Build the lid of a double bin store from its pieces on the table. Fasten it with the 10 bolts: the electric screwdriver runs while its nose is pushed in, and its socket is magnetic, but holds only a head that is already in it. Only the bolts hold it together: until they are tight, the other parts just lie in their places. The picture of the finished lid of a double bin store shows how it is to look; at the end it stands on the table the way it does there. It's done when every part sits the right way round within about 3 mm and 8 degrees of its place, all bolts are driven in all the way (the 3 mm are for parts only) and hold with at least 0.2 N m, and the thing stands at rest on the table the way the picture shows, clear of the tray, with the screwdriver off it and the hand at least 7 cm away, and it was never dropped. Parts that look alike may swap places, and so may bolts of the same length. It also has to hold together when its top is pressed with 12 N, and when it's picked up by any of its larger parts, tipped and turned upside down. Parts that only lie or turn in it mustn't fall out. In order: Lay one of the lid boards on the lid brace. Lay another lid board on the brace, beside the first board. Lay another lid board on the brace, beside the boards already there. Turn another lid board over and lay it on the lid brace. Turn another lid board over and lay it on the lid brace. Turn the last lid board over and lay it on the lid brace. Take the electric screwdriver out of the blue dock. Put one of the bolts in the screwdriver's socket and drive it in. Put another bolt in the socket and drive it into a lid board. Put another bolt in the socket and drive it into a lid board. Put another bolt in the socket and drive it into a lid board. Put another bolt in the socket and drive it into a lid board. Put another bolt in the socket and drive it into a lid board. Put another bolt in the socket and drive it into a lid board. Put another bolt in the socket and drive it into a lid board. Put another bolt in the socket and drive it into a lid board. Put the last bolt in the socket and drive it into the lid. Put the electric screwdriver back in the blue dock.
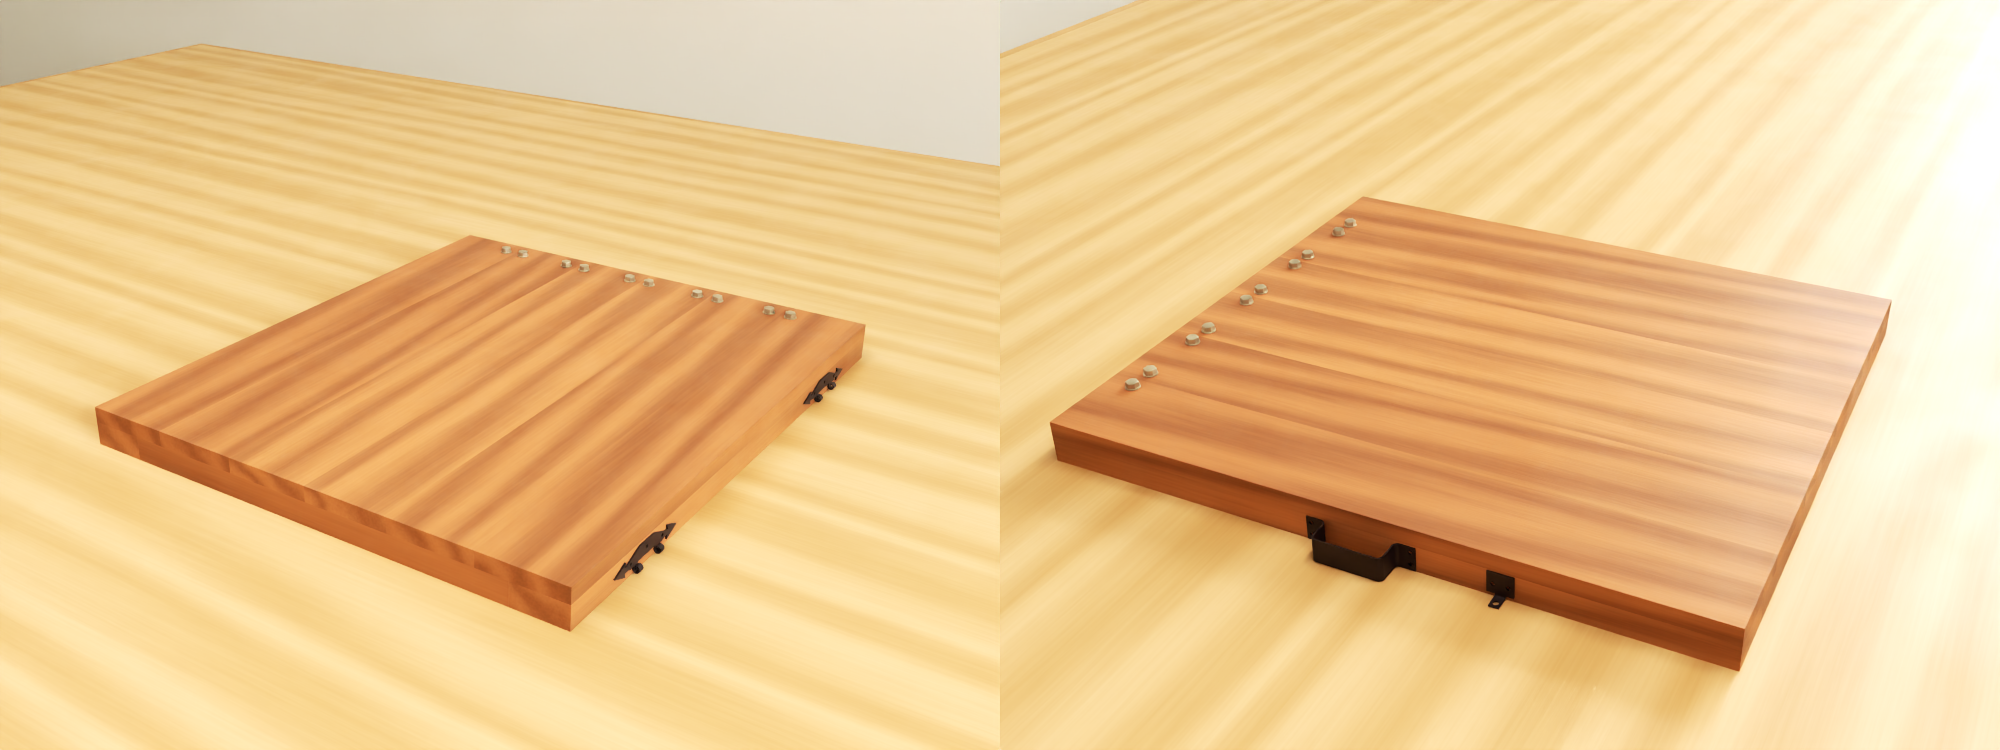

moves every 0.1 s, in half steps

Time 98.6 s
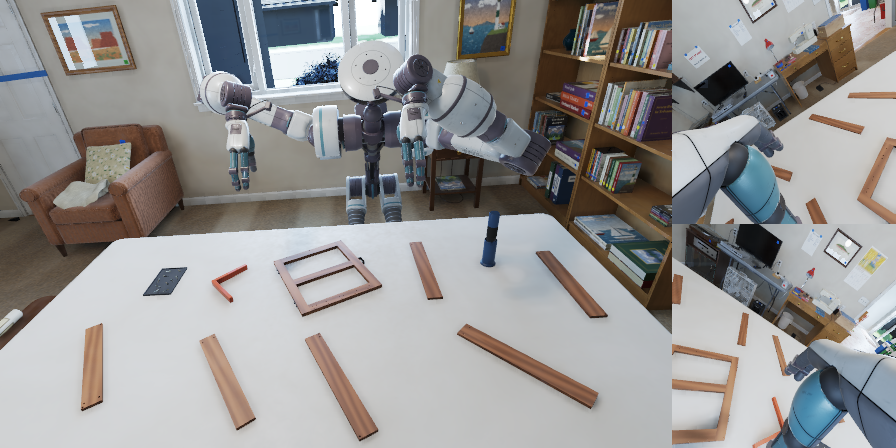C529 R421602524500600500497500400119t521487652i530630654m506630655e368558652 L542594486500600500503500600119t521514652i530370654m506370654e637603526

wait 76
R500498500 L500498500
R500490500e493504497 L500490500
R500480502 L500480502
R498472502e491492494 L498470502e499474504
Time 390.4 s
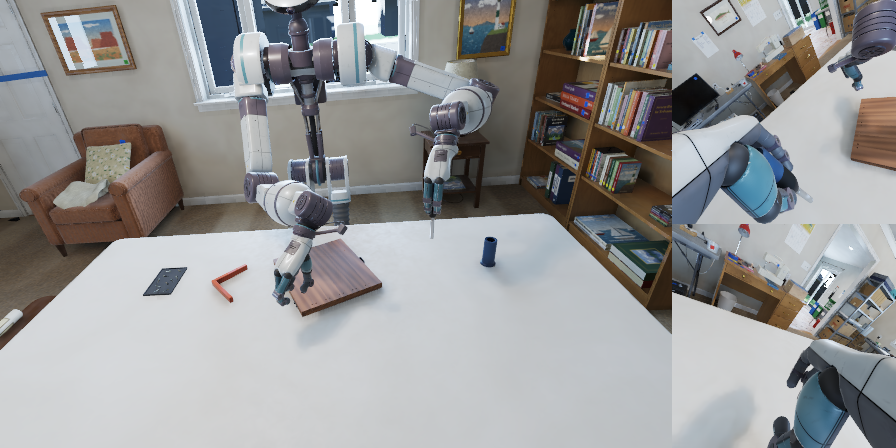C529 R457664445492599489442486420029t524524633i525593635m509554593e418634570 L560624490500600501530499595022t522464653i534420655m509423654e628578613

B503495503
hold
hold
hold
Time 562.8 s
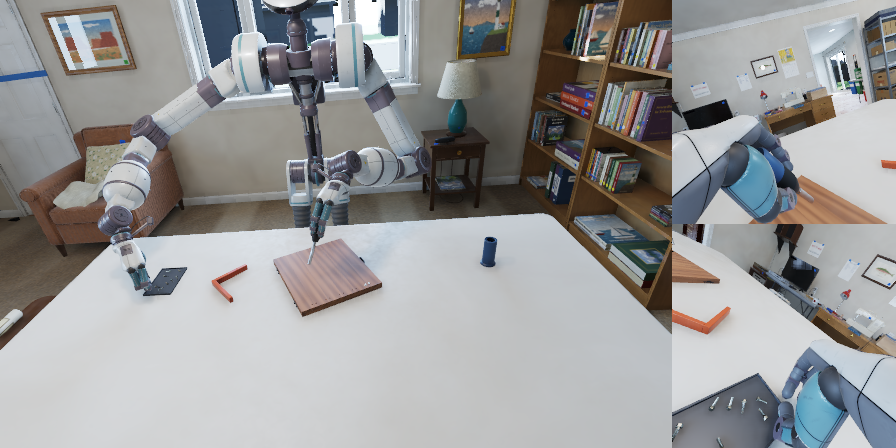C529 R327682493512599490544486411000t524544633i527572636m508554593e304586623 L474644501467587465506539592021t522464653i534421654m509424654e571642624

hold
hold
hold
Li497520493
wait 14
Lt504469489
hold
hold
hold
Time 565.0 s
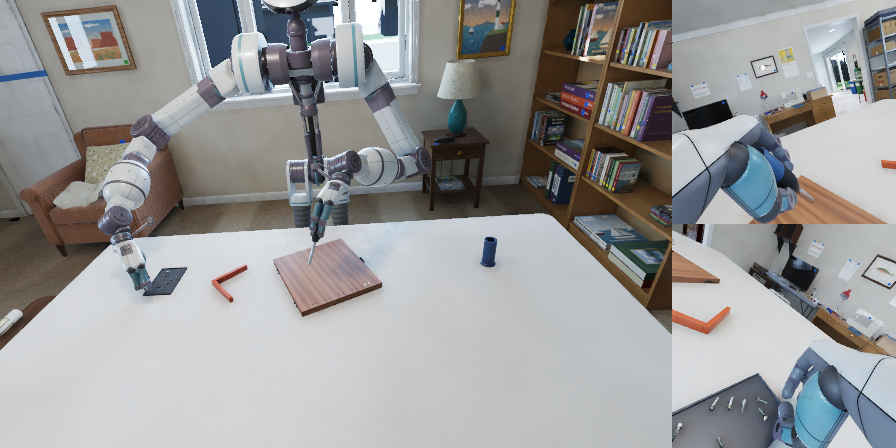C529 R327682493512599490544486411000t524544633i527572636m508554593e304586623 L474644501467587465506539592021t522464653i534421654m509424654e571642624

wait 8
Rt500499500i500501500
R501500504502504502500
R502502508503510503500
R502502508505512505500
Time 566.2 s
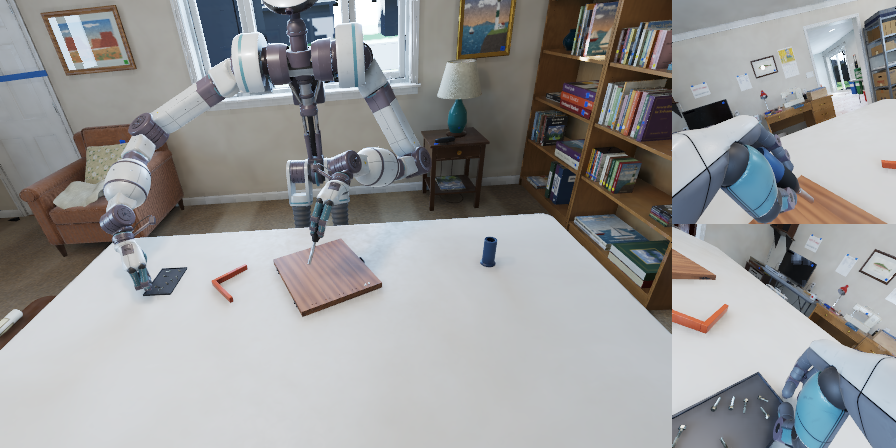C529 R327683494510599492540488409000t524543633i527573636m508554593e303584623 L474644501467587465506539592021t522464653i534421654m509424654e571642624

R504504509505512505500
R502502510505514505500
R502502512505514503500
R502502510503512503500
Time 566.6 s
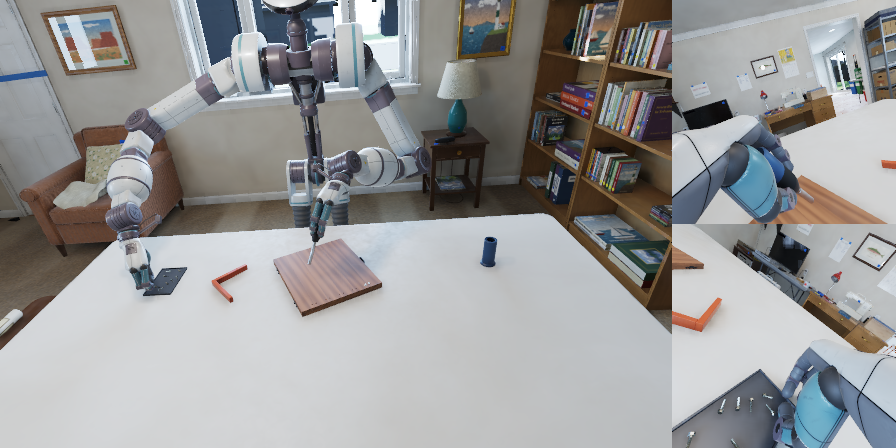C529 R327684496506600495531493405000t524543633i527573636m508554593e301580623 L474644501467587465506539592021t522464653i534421654m509424654e571642624

R502504510503512505500
R502504510505514505500
R502502510505514505500e496490501
R502504510505512505500
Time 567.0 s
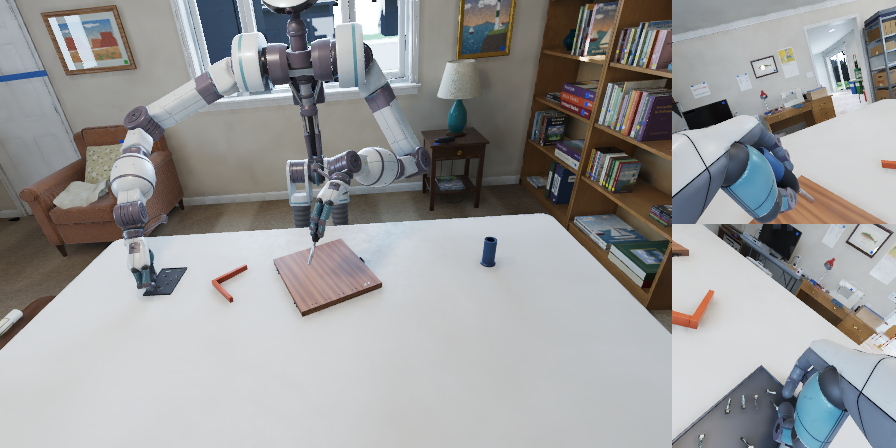C529 R327684499502600498521497402000t524543633i527573636m508554593e300578624 L474644501467587465506539592021t522464653i534421654m509424654e571642624

R502504510505512505500
R502506508
R501508504500504502500
R500510502
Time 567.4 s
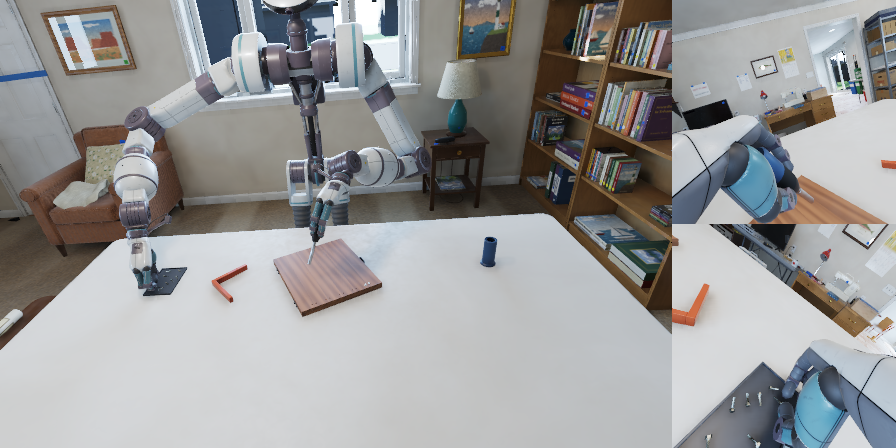C529 R327686500500600499516499401000t524543633i527573636m508554593e300578624 L474644501467587465506539592021t522464653i534421654m509424654e571642624

R500510500
R500508498 Lt505469488
R500506500
R501504504
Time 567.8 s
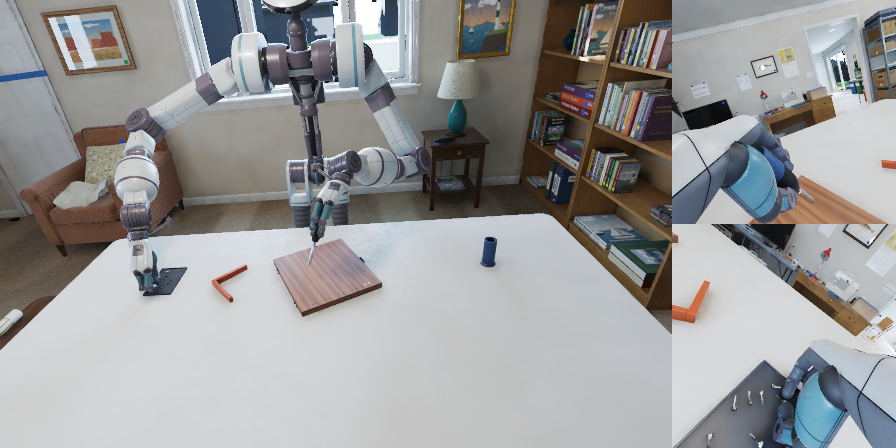C529 R327688500500600499516499401000t524543633i527573636m508554593e301580624 L474644501467587465506539592021t523463653i535421654m509424654e571642624

R502502508
R502500512
R504498511 Lt503469489
R504500511
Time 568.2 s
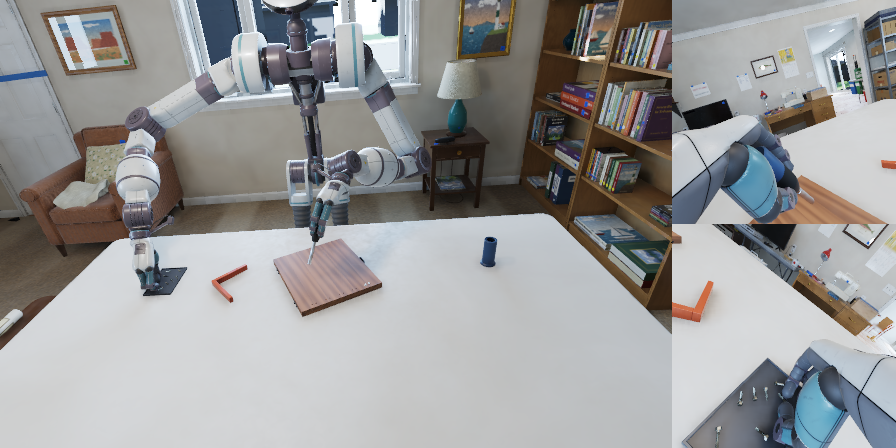C529 R328688502500600499516499401000t524543633i527573636m508554593e300579625 L474644501467587465506539592021t523463653i535421654m509424654e571642624

R506500511
R506500509
R508498507
R508500509
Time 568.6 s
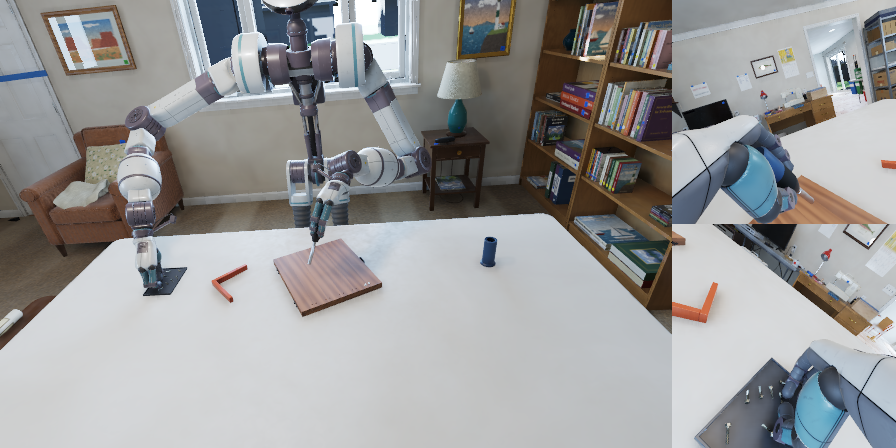C529 R330687504500600499516499401000t524543633i527573636m508554593e300578627 L474644501467587465506539592021t522464653i535421654m509424654e571642624

R508500507
hold
R502498502
R500494500
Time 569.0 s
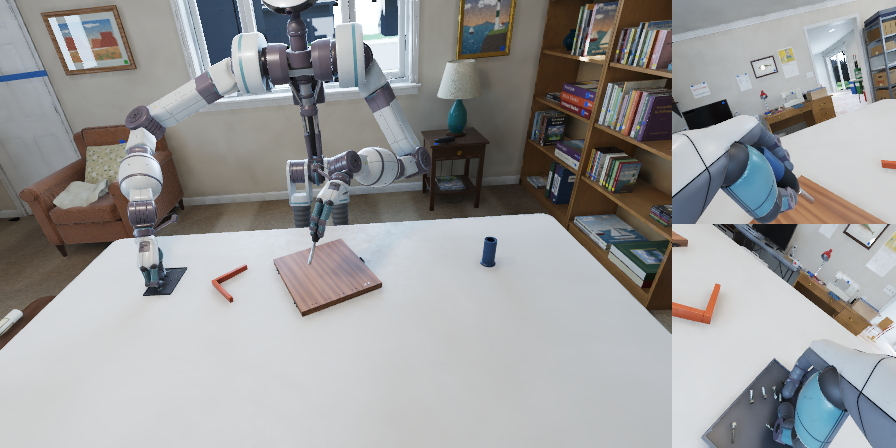C529 R331687505500600499516499401000t524543633i527573636m508554593e300578627 L474644501467587465506539592021t522464653i535421654m509424654e571642624

R500490500
R500488500 Li496521492
R498490500
R494492499
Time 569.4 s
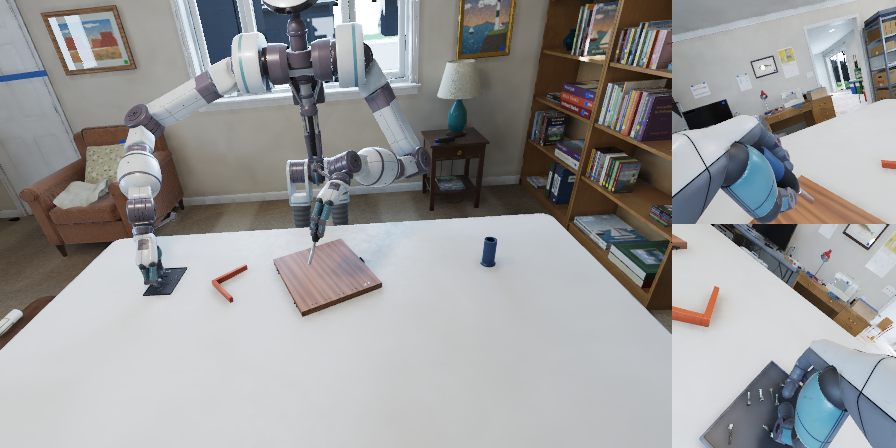C529 R330685505500600499516499401000t524543633i527573636m508554593e299576627 L474644501467587465506539592021t522464653i534421654m509424654e571642624

R492494500
R492496500
R489496498
R489496498
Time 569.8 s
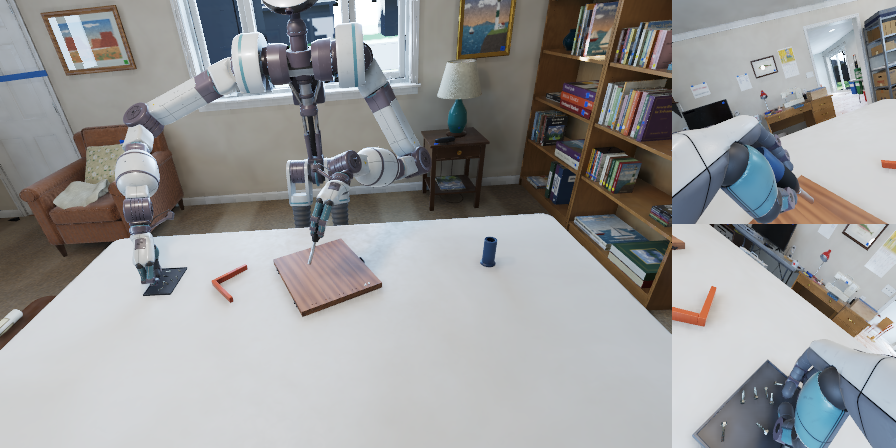C529 R328684504500600499516499401000t524543633i527573636m508554593e298575627 L474644501467587465506539592021t522464653i534421654m509424654e571642624

R490496500
R490496500
R489494498
R489494498
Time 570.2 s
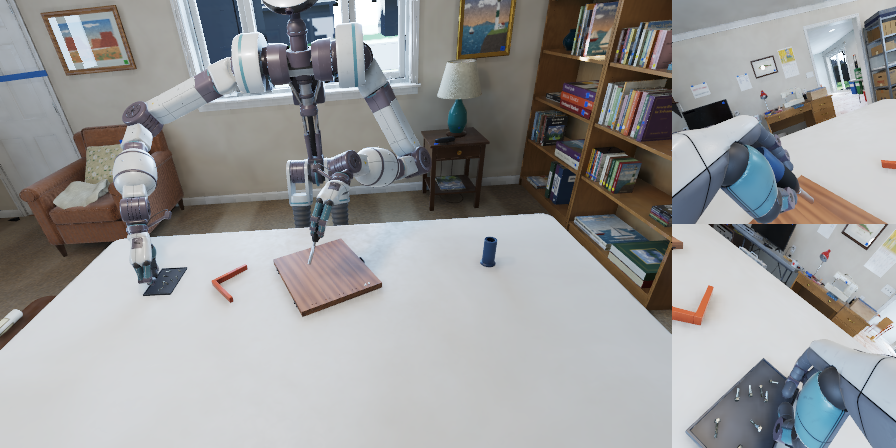C529 R326683504500600499516499401000t524543633i527573636m508554593e298574627 L474644501467587465506539592021t522464653i534421654m509424654e571642624

R487494499
R489496498
R492496500
hold
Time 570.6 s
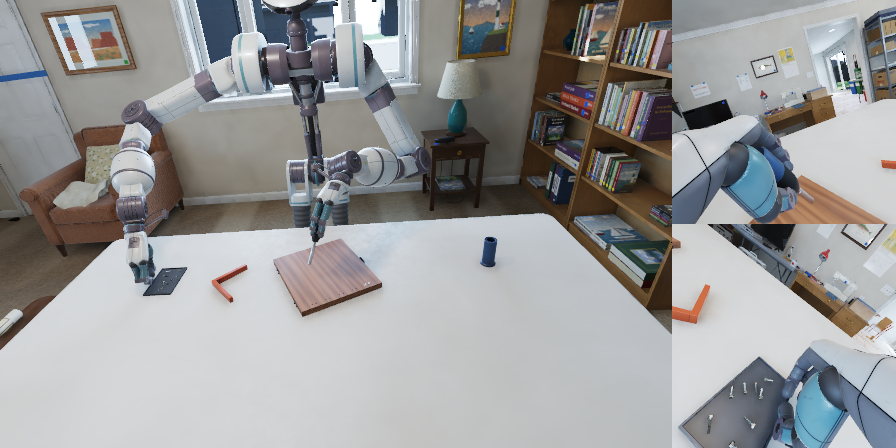C529 R324682504500600499516499401000t524543633i527573636m508554593e298573627 L474644501467587465506539592021t522464653i534421654m509424654e571642624

hold
hold
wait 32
Lt503469488
Ri500499500
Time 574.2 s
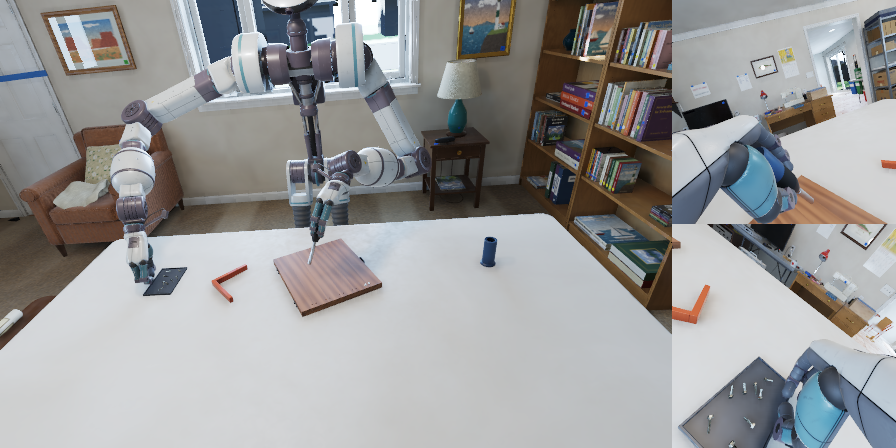C529 R324682504500600499516499401000t524543633i527573636m508554593e298572627 L474644501467587465506539592021t522464653i534421654m509424654e571642624

R502500498500498498500t500501500 Lt503469489
R505502495500494498500
R507502492498494498500 Lt503469489
R507504494497494497500
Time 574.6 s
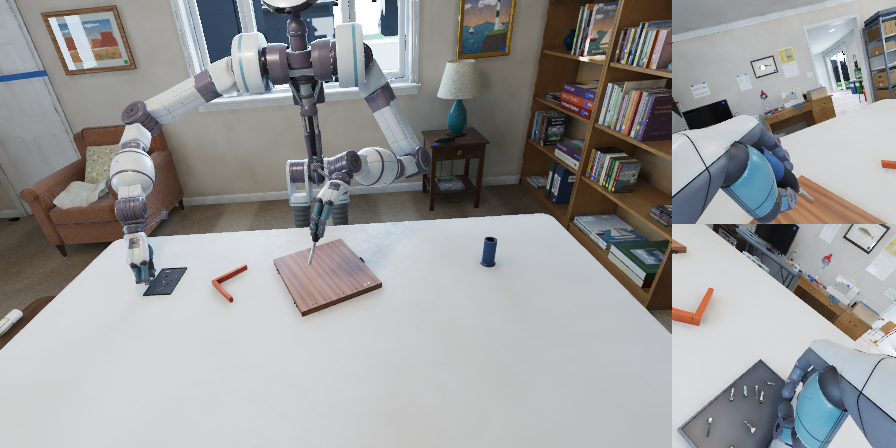C529 R325682503501600498520498402000t524544633i527572636m508554593e298573626 L474644501467587465506539592021t522464653i534421654m509424654e571642624

R507504494497492497500
R507502492495492497500
R507502492495494497500
R507502494497494497500
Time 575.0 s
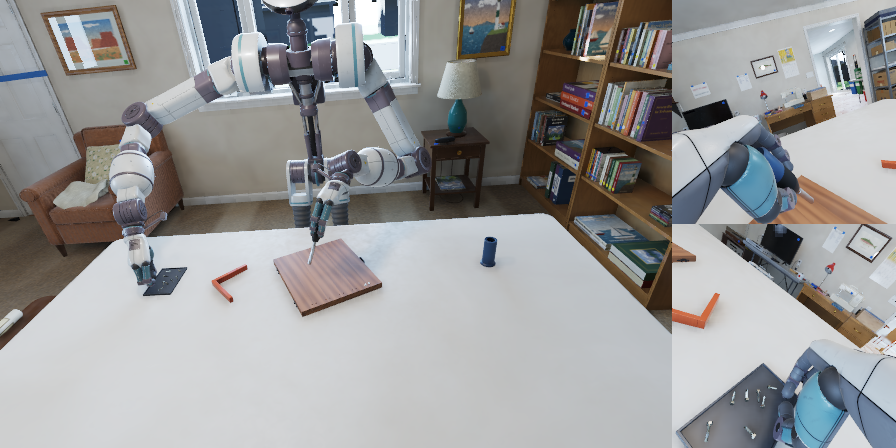C529 R327683501504600496525495403000t524544633i527572636m508554593e298574625 L474644501467587465506539592021t522464653i534421654m509424654e571642624

R509502494498494498500
R509502492498494498500
R509504494495494497500
R507502494495492497500
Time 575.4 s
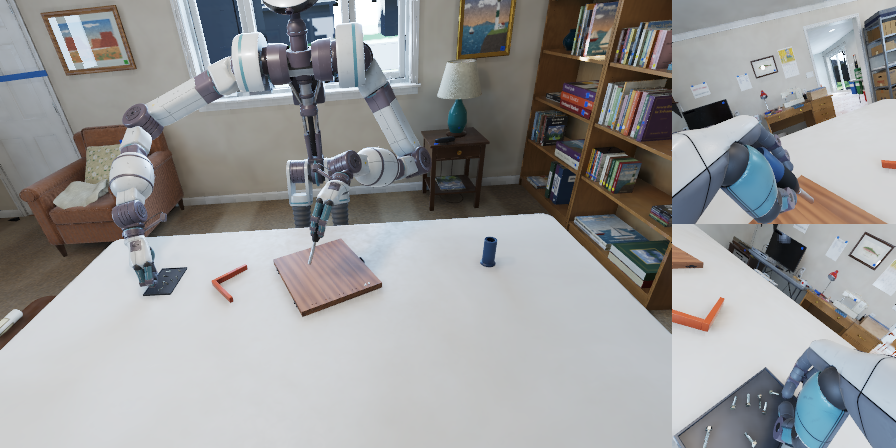C529 R328684500506600493530492405000t524544633i527572636m508554593e299576625 L474644501467587465506539592021t522464653i534421654m509424654e571642624

R507502494497492497500
R509502492497494497500
R509504492497494497500
R507502492495494497500e503508495
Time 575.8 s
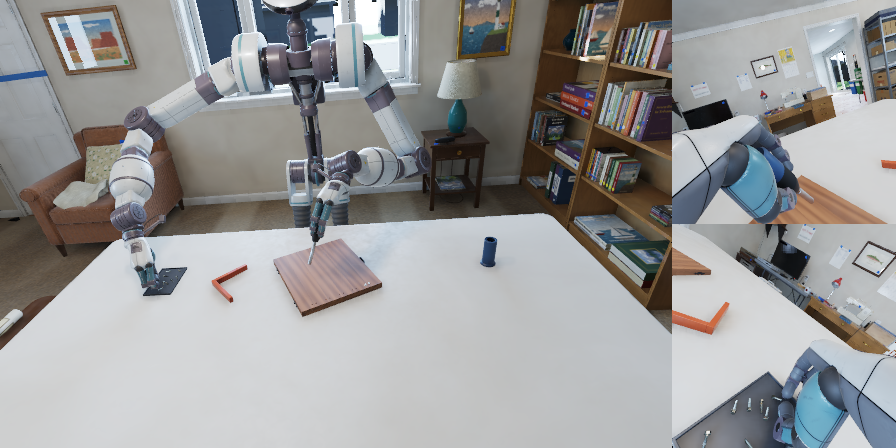C529 R330684498509599491534489407000t524544633i527572636m508554593e300578624 L474644501467587465506539592021t522464653i534421654m509424654e571642624

R507502492495494497500
R507502492498492498500
R509502494498492498500
R507504494498494498500
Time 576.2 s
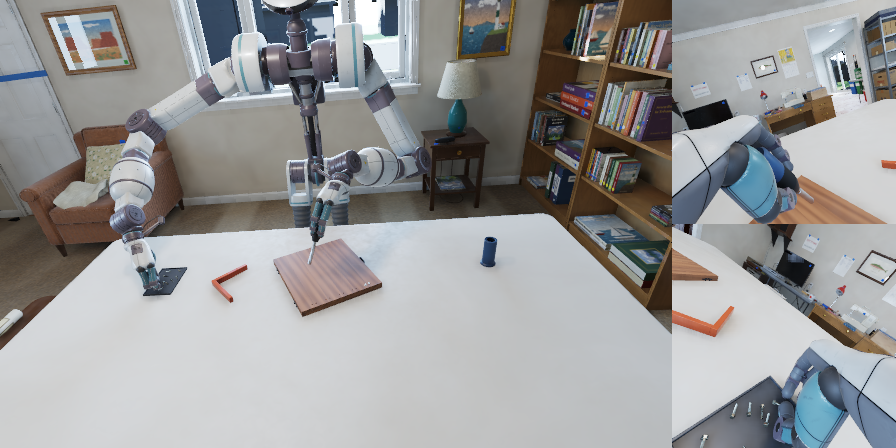C529 R332685497511599490539486409000t524544633i527572636m508554593e301581623 L474644501467587465506539592021t522464653i534421654m509424654e571642624

R503508497
R500510500
R500512502
R500512500
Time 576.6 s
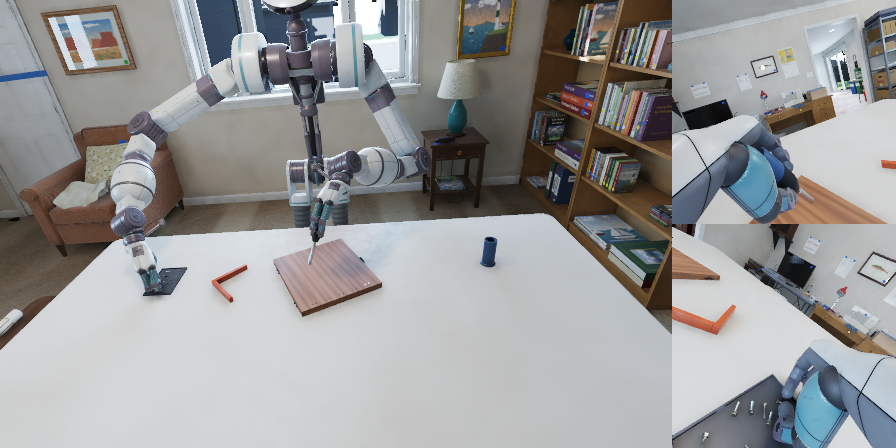C529 R332687496511599489540486409000t524544633i527572636m508554593e302583623 L474644501467587465506539592021t522464653i534421654m509424654e571642624

R500512500
R500510500
hold
R500500500
Rt500499501
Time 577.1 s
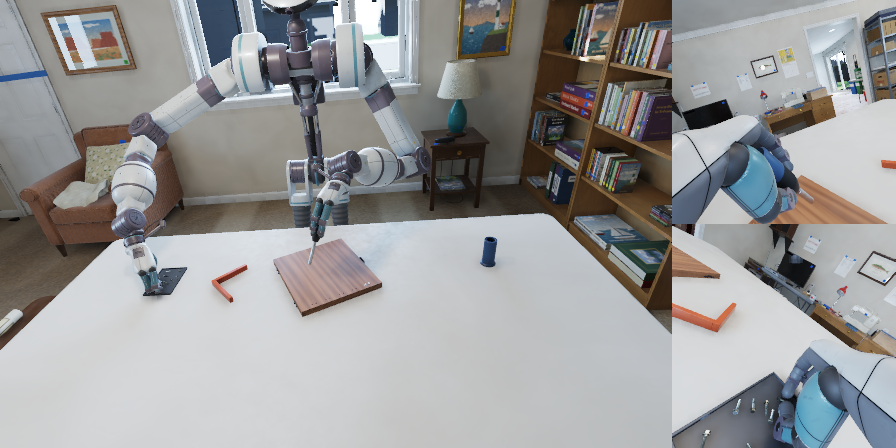C529 R332688496511599489540486409000t524545633i527572636m508554593e303584623 L474644501467587465506539592021t522464653i534421654m509424654e571642624

hold
hold
Rt500499501
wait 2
Rt500498501
R500504502
R500506502t500500501i500498500
Rt500504500i500495500
R500506500i500495500
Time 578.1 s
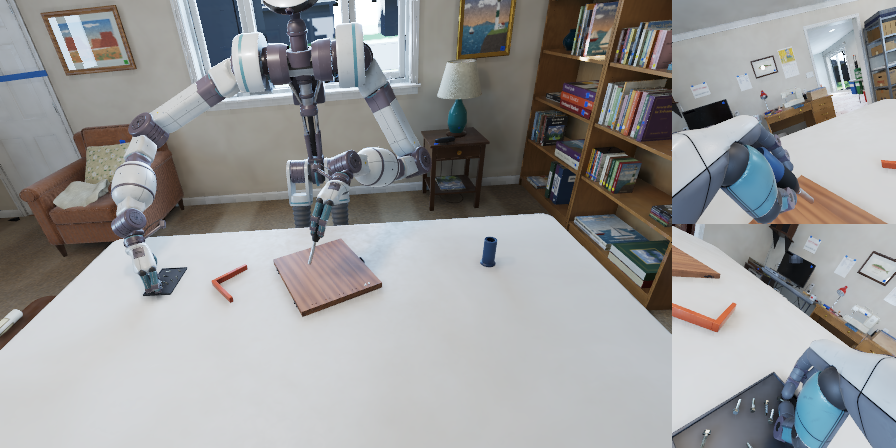C529 R332688496511599490540486409000t524546633i527570636m508554593e303584623 L474644501467587465506539592021t522464653i534421654m509424654e571642624

Rt500503501i500495500
Rt500502501 Lt504469489
Rt500503501
Rt500499500i500498499
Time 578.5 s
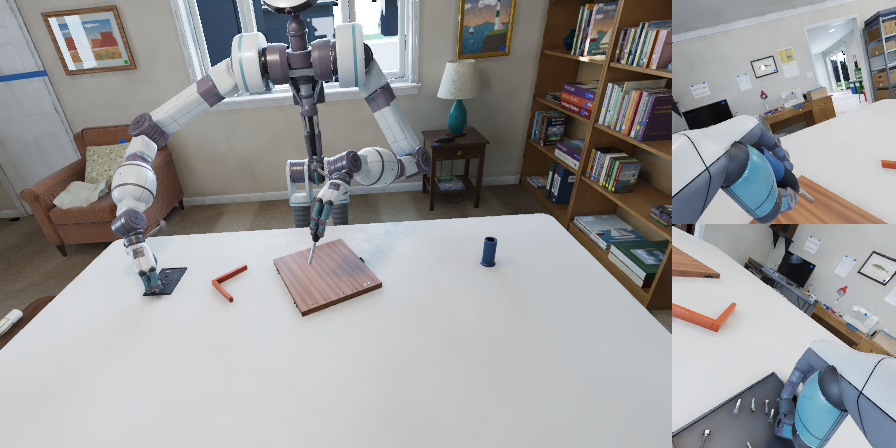C529 R332688496511599489540486409000t524550633i527567636m508554593e303584623 L474644501467587465506539592021t522464653i534421654m509424654e571642624

Rt500502499i501495498m500500498
Rt500504497i501493496m501499496
R500500502t501504498
R500492502t501502499i501497498m500500496
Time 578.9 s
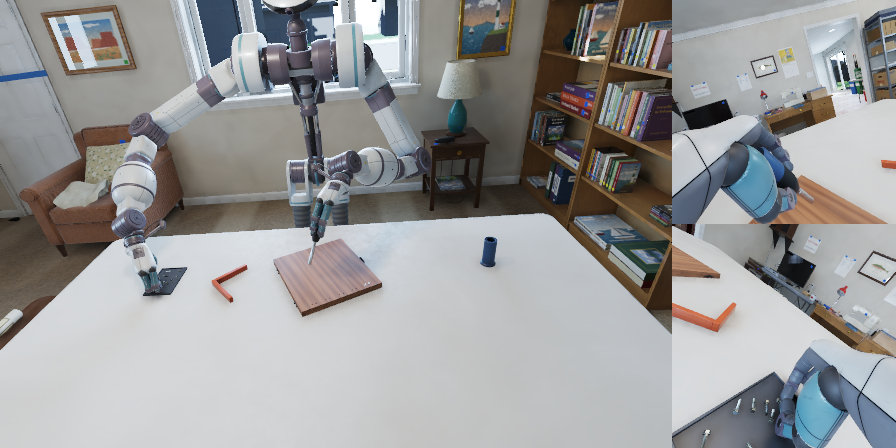C529 R332688496511599490540486409000t524549632i528565635m509553589e303584623 L474644501467587465506539592021t522464653i534421654m509424654e571642624

R500482500m500500496
R500476498m500500496
R500484500m500501497
R502494502
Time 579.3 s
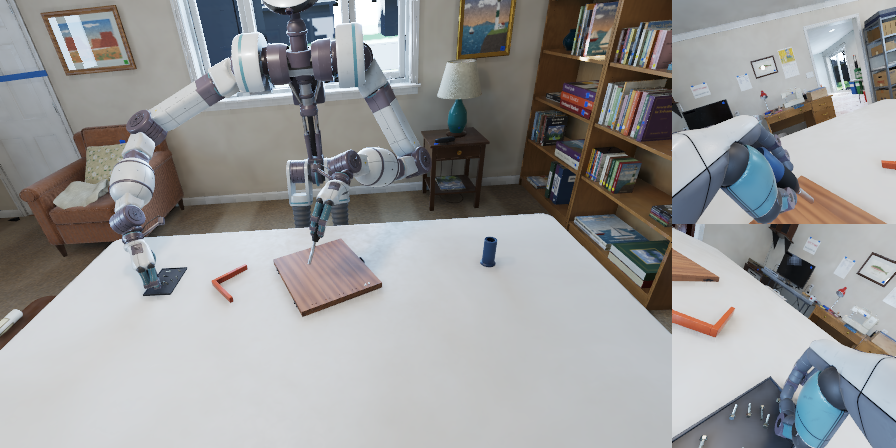C529 R332684496511599489540486409000t524549632i528565635m509554585e301582623 L474644501467587465506539592021t522464653i534421654m509424654e571642624

Ri500498499
hold
hold
hold
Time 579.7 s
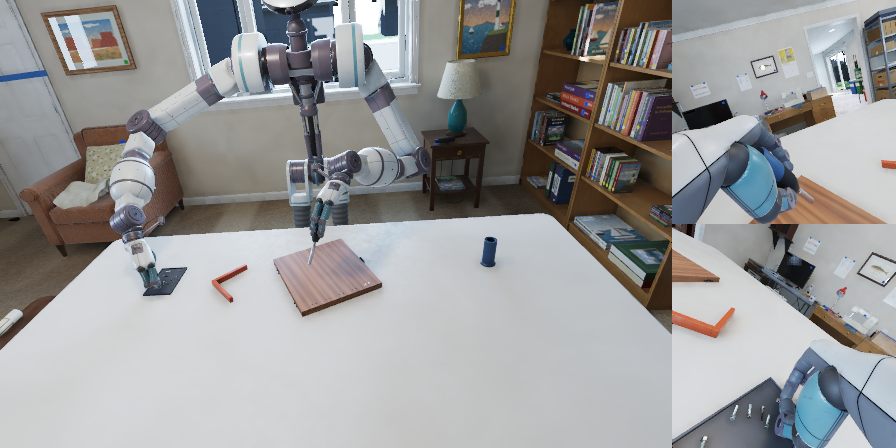C529 R332684496511599489540486409000t524549633i528565635m509555584e301581623 L474644501467587465506539592021t522464653i534421654m509424654e571642624

R502500500
R506496499500500498500
R516492497501500496500
R528486496503498495500
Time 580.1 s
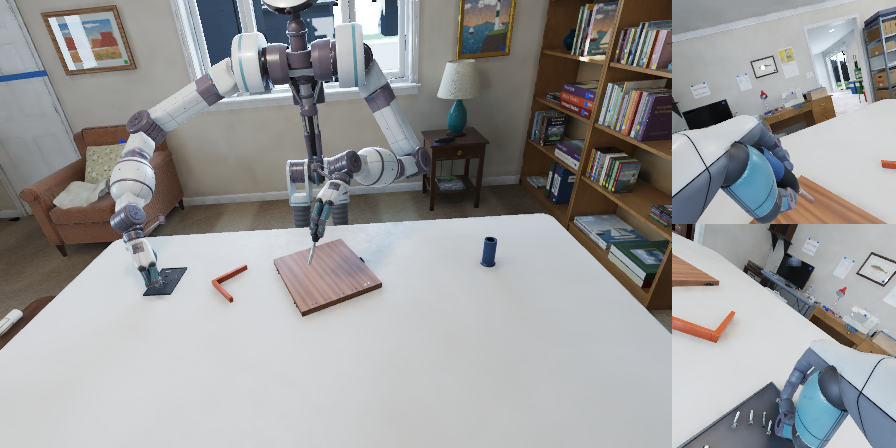C529 R335683496513599490539486409000t524549633i528565635m509555584e301581623 L474644501467587465506539592021t522464653i534421654m509424654e571642624

R543484493507498492500
R559482490508498488500
R573482487509498484500
R581484487512498481500
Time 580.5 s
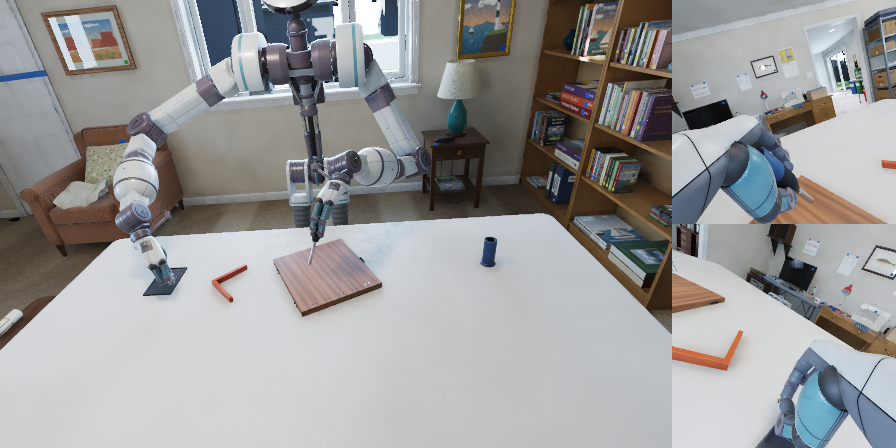C529 R349679494522597497540488409000t524549633i528565635m509555584e303583620 L474644501467587465506539592021t522464653i534421654m509424654e571642624

R585488484512496481500e516524468
R587490484512496481500
R587492486512496481500
R587492488512496481500
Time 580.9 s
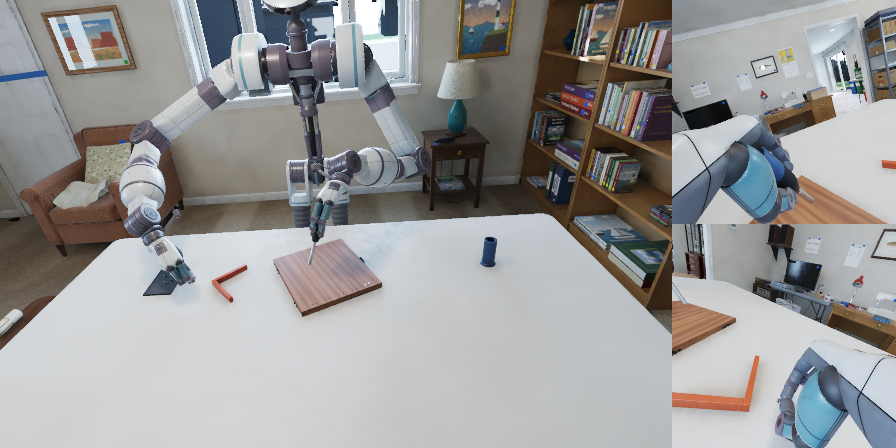C529 R369677491536593506541491409000t524549633i528565635m509555584e307589613 L474644501467587465506539592021t522464653i534421654m509424654e571642624

R586496490512498479500
R585498488512498479500
R585500488512496481500e532534467
R587498488512496481500
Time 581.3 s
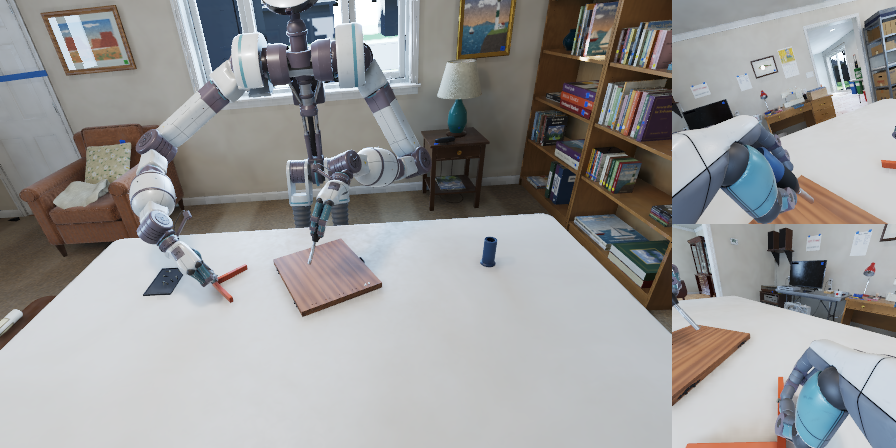C529 R388676489549586516542493409000t524549633i528565635m509555584e313598606 L474644501467587465506539592021t522464653i534421654m509424654e571642624

R589496487510498481500
R588500492512498481500
R586498490512498481500e538534467
R585498488510498481500
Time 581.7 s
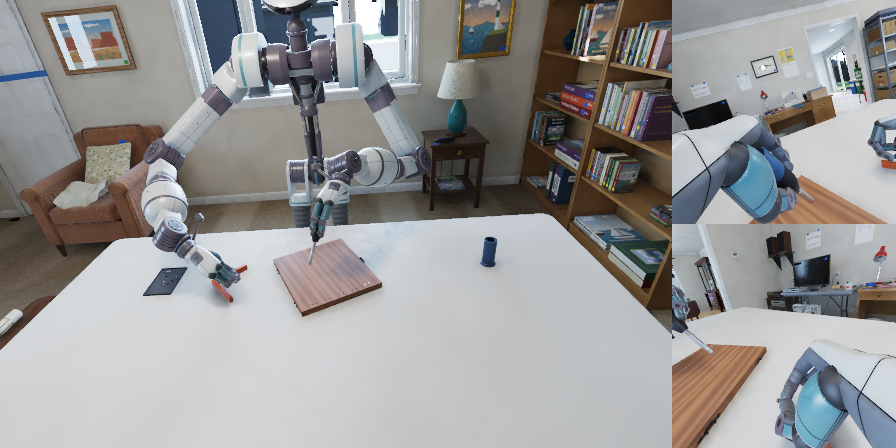C529 R408675487560576524542496410000t524549633i528565635m509555584e322605599 L474644501467587465506539592021t522464653i534421654m509424654e571642624

R588502490510496481500
R588502492512498481500
R588500492512498481500e548532467
R589500494510498481500
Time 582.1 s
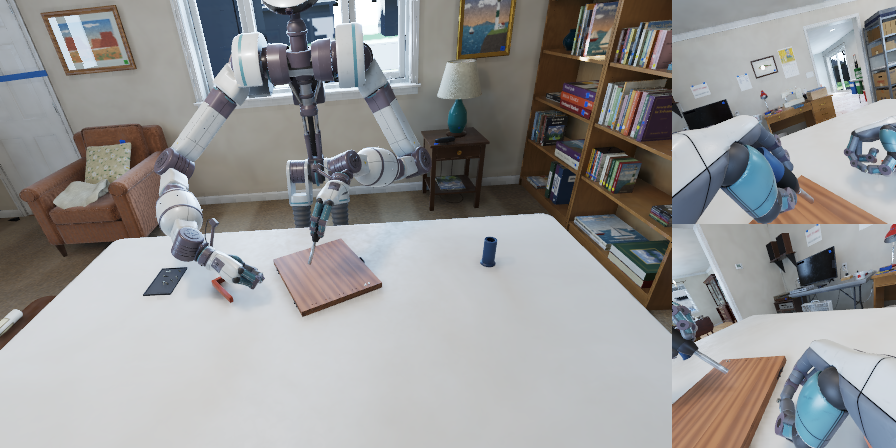C529 R427675486569565532544498410000t524549633i528565635m509555584e332613592 L474644501467587465506539592021t522464653i534421654m509424654e571642624

R591502493510498481500
R589506497512496481500
R588502500512496481500e556532476
R584500501511498483500
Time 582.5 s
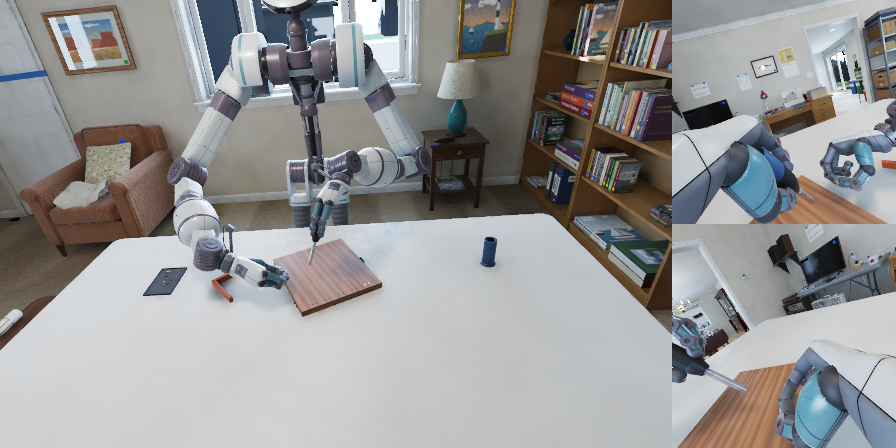C529 R447675486576551540546499411000t524549633i528565635m509555584e345621586 L474644501467587465506539592021t522464653i534421654m509424654e571642624

R574502503507500486500
R560502506506500489500
R542502505505500493500
R526500505503500495500
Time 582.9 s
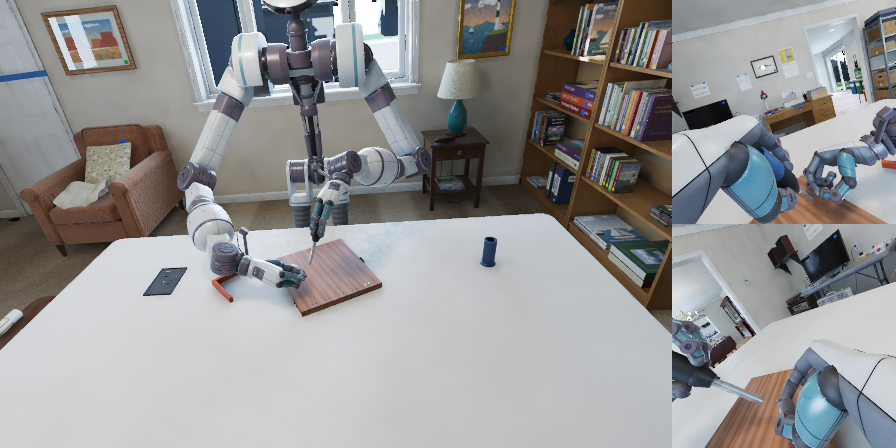C529 R459675487580544542547500412000t524549633i528565635m509555584e353626584 L474644501467587465506539592021t522464653i534421654m509424654e571642624

R513500503e503500495
hold
hold
hold
hold
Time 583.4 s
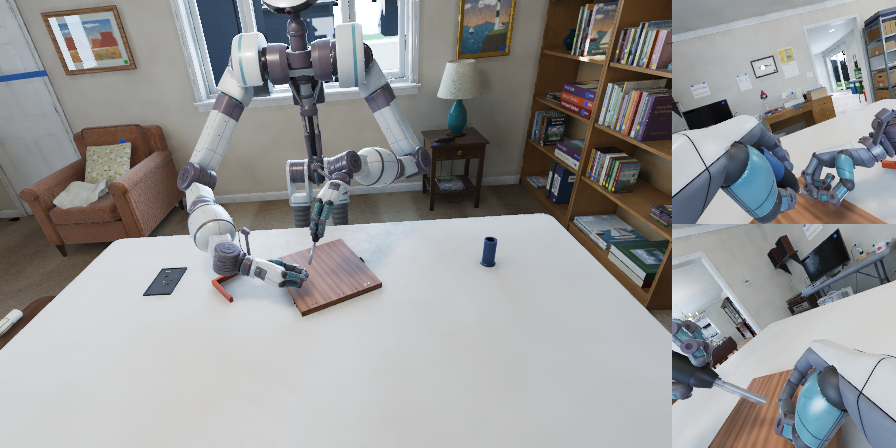C529 R460675487580543542547500412000t524549633i528565635m509555584e354626584 L474644501467587465506539592021t522464653i534421654m509424654e571642624

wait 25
R503500503
R508498509502500500500
R510498510504500501500
R511498512504502501500 Lt505469489
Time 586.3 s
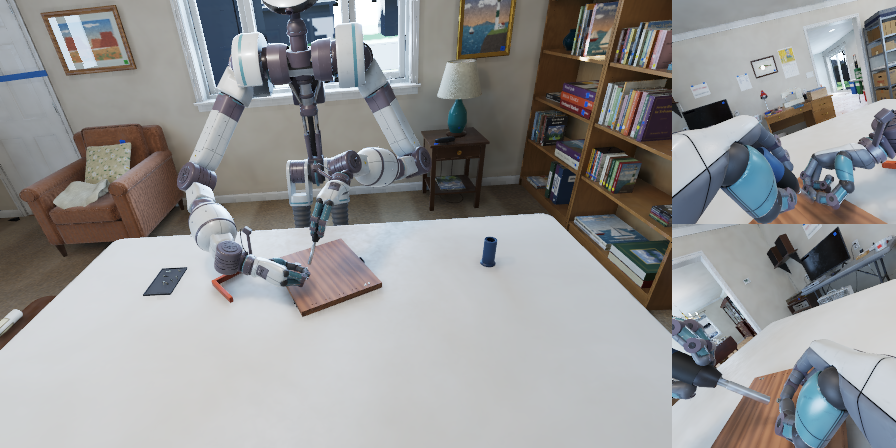C529 R462675488580542543547501412000t524549633i528565635m509555584e353626584 L474644501467587465506539592021t522464653i534421654m509424654e571642624

R510496510
R508496509
R503494503
hold
